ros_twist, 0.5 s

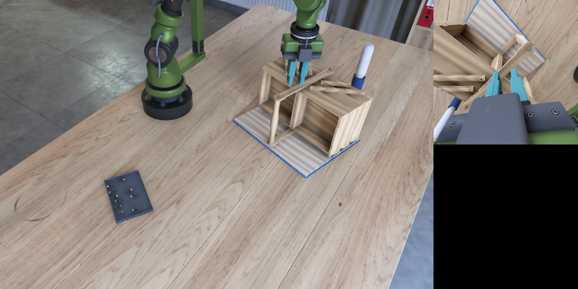R 401 89 972, 0 0 -100, -80 -61 0, 20. Camera 708 -728 1533, -41 59 -69, 82 57 1

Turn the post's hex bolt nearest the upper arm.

twist: {linear: {x: 0.035, y: 0.122, z: -0.002}, angular: {x: -0.01, y: 0.00, z: 0.71}}
gripper: {position: 0.020}
